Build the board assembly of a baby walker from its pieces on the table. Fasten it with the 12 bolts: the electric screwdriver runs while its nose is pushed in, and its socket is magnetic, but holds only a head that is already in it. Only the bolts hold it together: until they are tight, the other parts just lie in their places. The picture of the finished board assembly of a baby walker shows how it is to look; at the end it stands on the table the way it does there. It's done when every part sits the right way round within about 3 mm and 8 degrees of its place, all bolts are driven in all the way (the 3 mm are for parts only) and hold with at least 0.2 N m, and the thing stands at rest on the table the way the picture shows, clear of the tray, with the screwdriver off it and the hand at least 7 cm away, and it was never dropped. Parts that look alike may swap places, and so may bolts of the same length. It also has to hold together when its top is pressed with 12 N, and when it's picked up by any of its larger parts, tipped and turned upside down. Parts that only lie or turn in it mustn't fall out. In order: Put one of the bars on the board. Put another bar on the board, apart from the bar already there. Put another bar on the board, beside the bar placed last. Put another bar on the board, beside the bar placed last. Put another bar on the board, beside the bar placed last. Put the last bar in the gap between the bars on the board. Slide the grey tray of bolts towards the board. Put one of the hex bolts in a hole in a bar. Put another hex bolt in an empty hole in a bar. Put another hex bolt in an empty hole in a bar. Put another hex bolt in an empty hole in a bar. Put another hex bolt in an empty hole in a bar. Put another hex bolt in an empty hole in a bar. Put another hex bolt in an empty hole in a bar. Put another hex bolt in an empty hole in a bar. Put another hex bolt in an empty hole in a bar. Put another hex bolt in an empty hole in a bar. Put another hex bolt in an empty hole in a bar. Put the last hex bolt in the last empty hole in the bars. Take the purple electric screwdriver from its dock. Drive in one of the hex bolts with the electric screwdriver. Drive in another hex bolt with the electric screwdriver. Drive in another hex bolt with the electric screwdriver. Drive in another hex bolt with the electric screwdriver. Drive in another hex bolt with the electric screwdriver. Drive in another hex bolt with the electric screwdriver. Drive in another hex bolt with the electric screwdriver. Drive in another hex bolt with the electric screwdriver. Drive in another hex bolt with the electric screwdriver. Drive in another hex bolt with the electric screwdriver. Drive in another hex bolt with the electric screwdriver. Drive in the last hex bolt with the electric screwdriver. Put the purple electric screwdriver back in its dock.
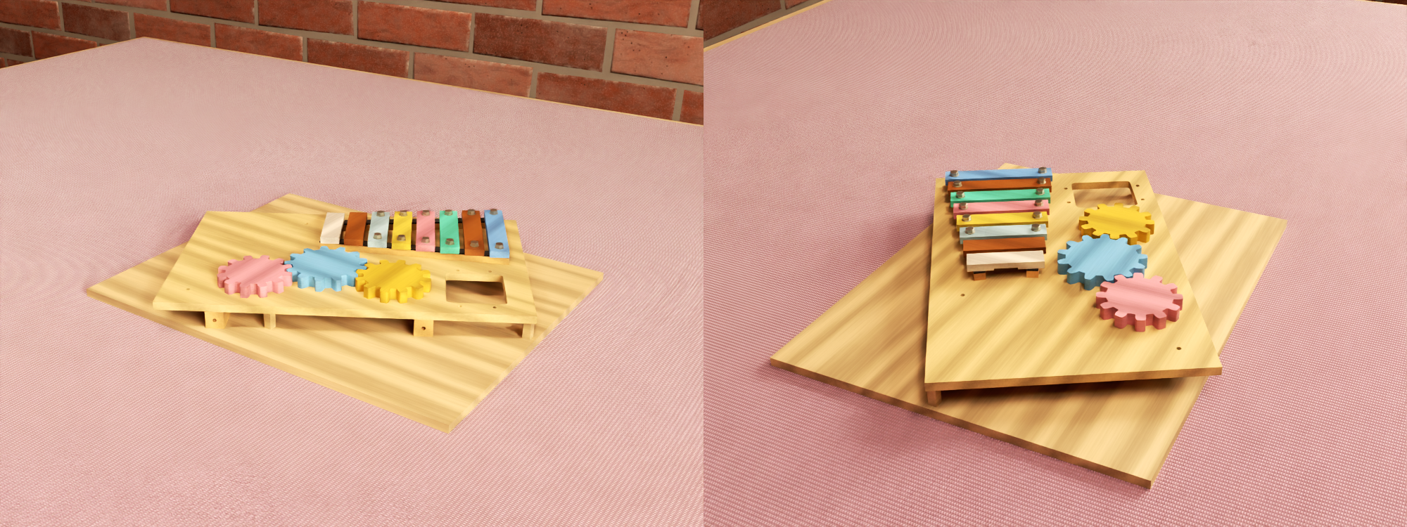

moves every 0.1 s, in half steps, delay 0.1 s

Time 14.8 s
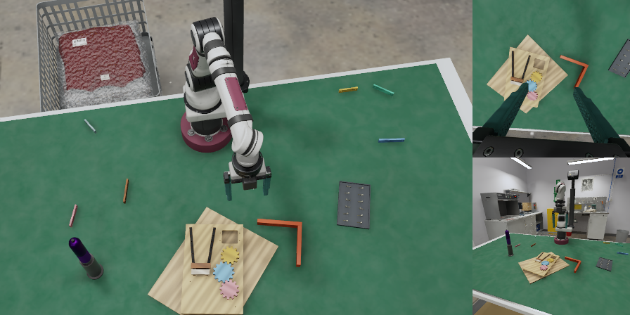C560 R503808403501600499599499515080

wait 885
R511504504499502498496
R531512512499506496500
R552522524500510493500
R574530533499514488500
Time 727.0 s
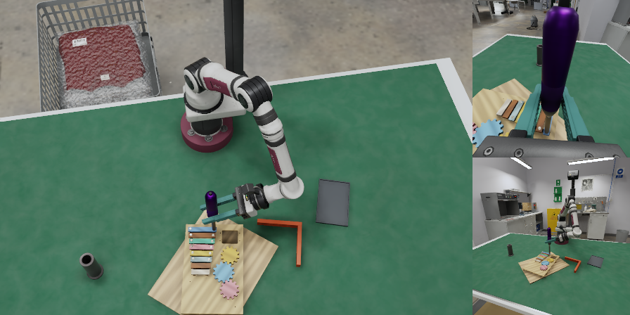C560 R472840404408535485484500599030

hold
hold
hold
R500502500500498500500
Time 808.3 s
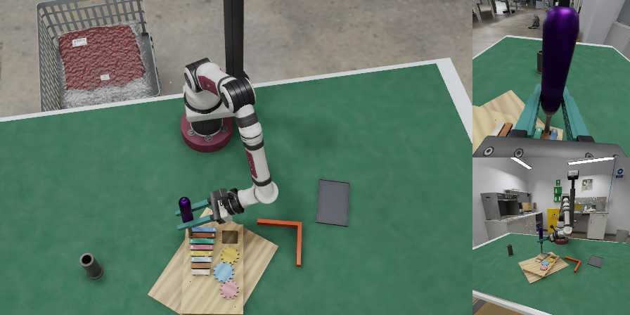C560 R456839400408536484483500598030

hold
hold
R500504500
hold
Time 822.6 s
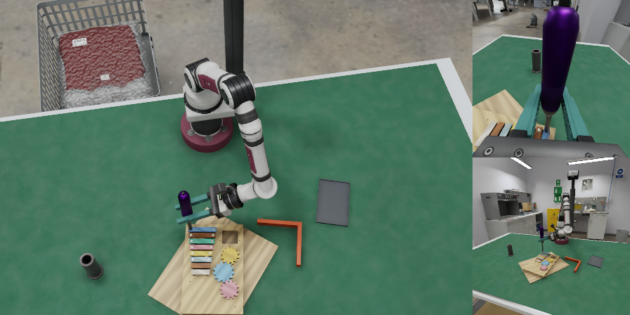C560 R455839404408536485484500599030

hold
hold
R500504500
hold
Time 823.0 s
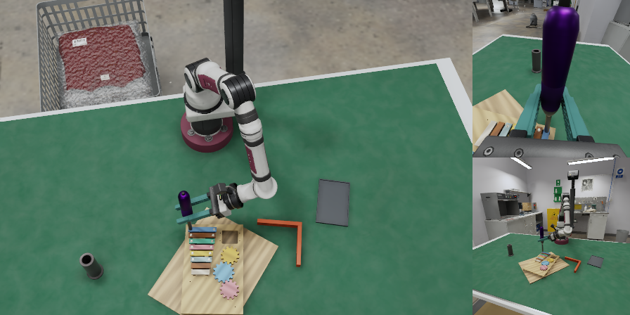C560 R455839404408536485484500599030

hold
R499504498
hold
R500504500
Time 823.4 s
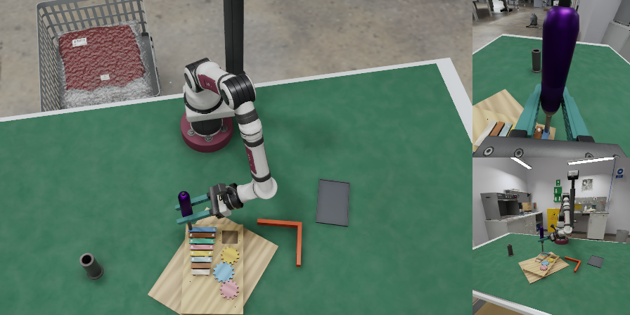C560 R455839404408537486484500599030

hold
hold
hold
hold
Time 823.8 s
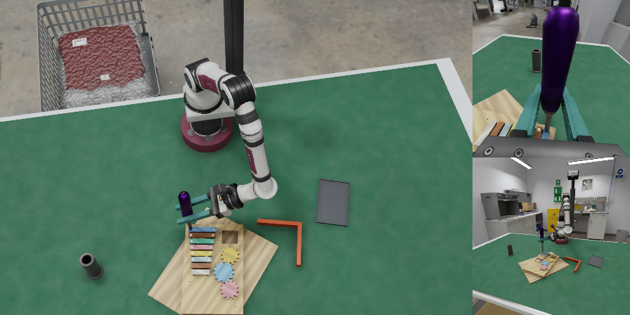C560 R455839404408536485484500599030

R499504498
hold
R498504501
hold
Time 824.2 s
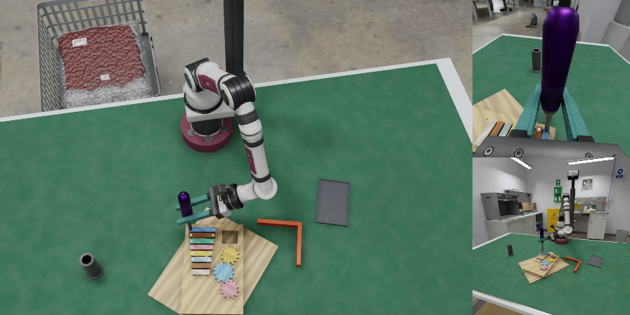C560 R455840404408537486484500599030

R500504500
hold
hold
hold
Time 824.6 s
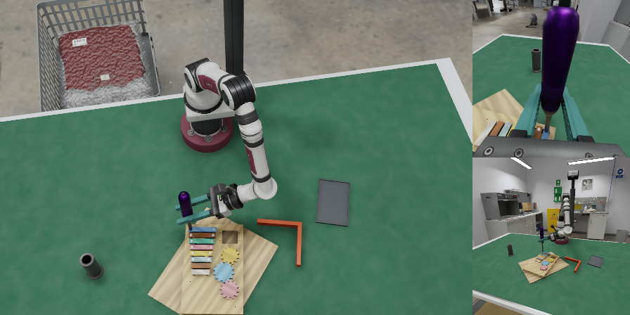C560 R455840404408537485484500599030

hold
R498504501
hold
R499504498
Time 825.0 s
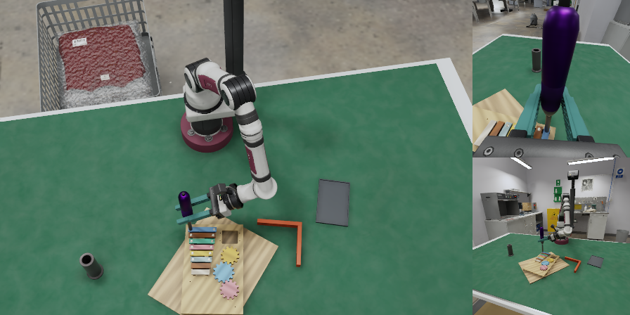C560 R455840404408537485484500599031

R499506498
hold
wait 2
R500506500
hold
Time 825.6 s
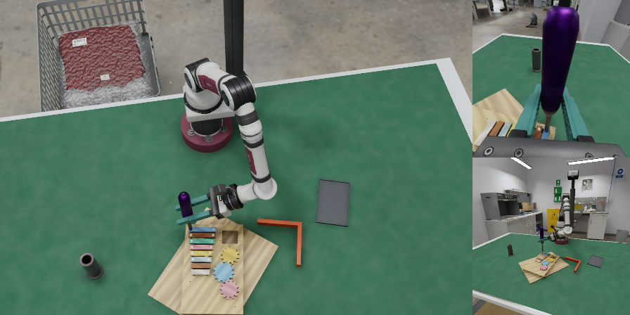C560 R455840404408537485484500599031

R500500500
hold
hold
hold
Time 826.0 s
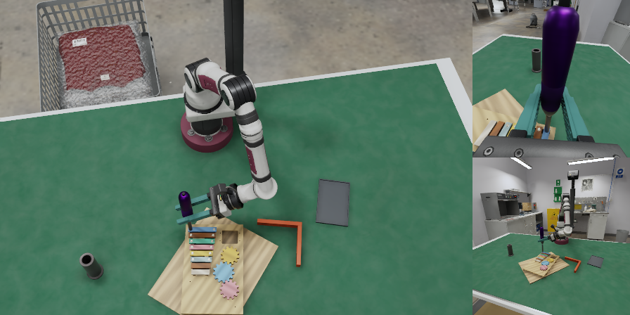C560 R455840404408536485484500599031

R500502500
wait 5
R499502498500496500500
R500500497500492500500
R500500497500492500500
R500500500
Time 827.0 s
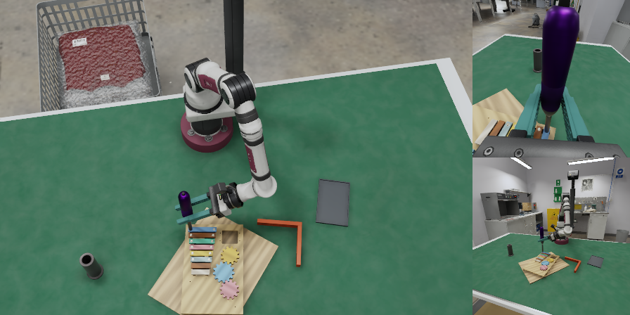C560 R455840404408536483481500598031

R500498500
R500496500
R500494500
R500490500
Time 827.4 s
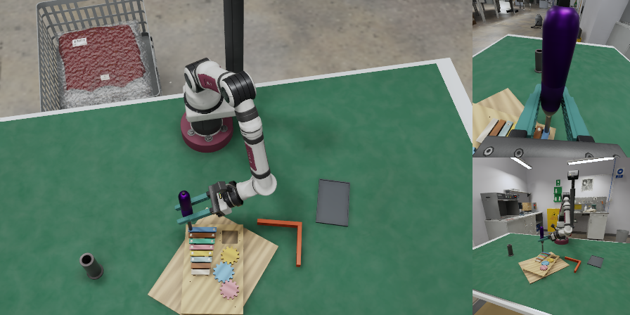C560 R455839404409536481480500598031

hold
hold
hold
hold
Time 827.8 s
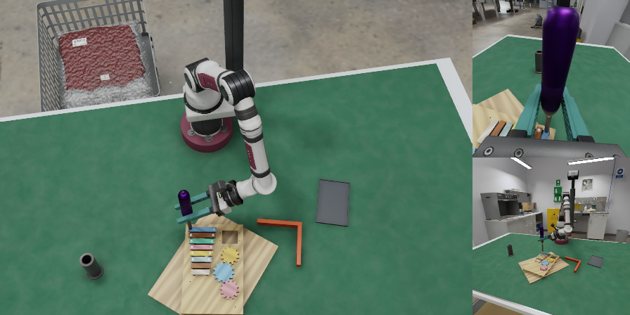C560 R455838404409536481480500598031

hold
hold
hold
R500498500
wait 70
R500488500
R499474498
R484464492
R461458484500502500500
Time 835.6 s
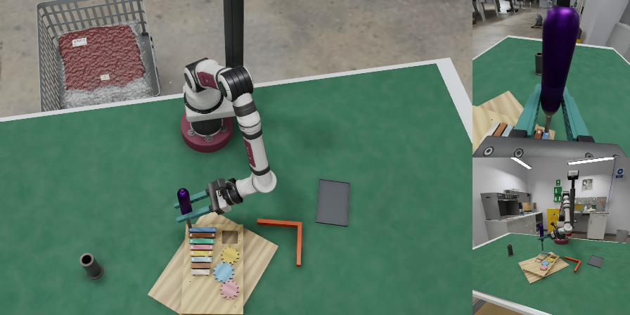C560 R455834404409537481480500598031

R437462475
R418472466
R410478462500502503500
R407480462
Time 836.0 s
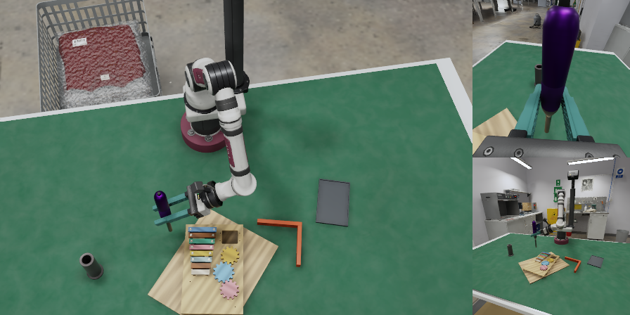C560 R439827398409537483481500598031

R407480462498500501500
R406480460498500501500
R406480460498502501500
R406480460
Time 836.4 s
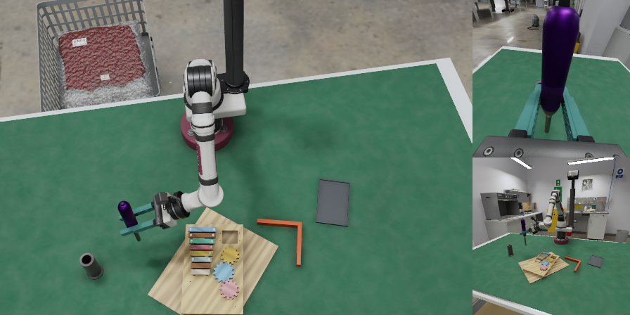C560 R419823389408537485483500599031

R406478460500500500500
R407480462500500500500
R410488462498500501500
R419498465
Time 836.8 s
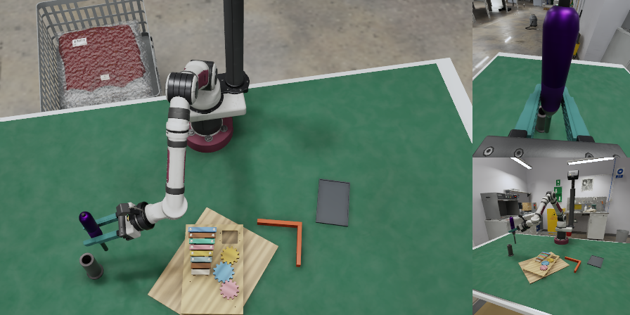C560 R398820381408538486485500599031

R442518476498500501500
R471538487
R490548493
R500550497
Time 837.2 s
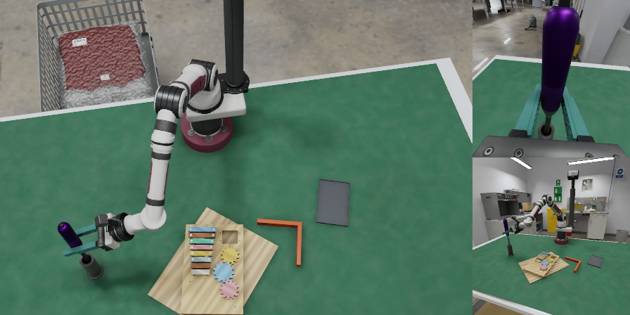C560 R387825376408537486485500599031

R502548499
R500548500
R500548500
R503546500
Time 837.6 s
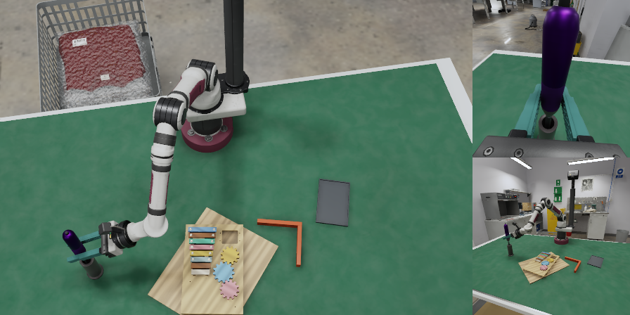C560 R387836376408537486485500599031

R503542500
R500536500
R500524500
hold
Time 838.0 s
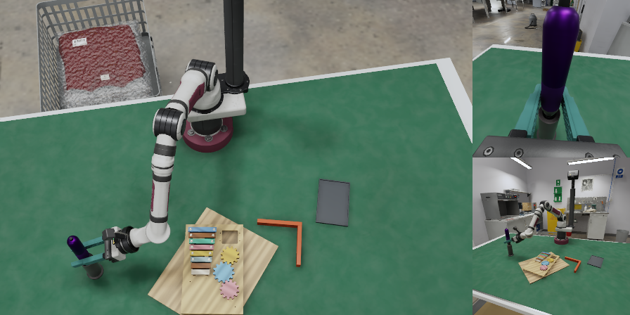C560 R387844376408537486485500599031

hold
hold
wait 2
R500502500
R500508500
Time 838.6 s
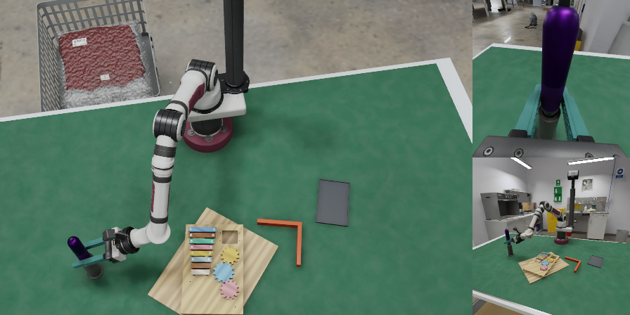C560 R387845376408537486485500599031

R500510500
R500510500
hold
hold
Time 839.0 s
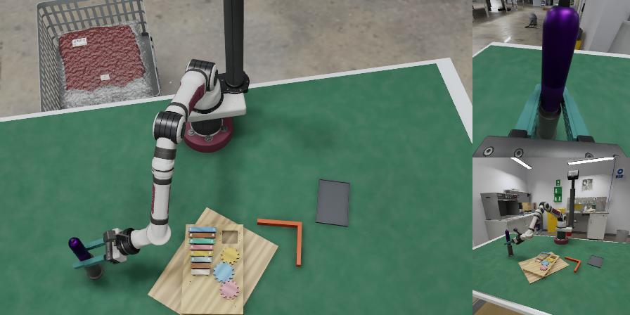C560 R387847376408537486485500599031

hold
hold
hold
R499504498500500500521
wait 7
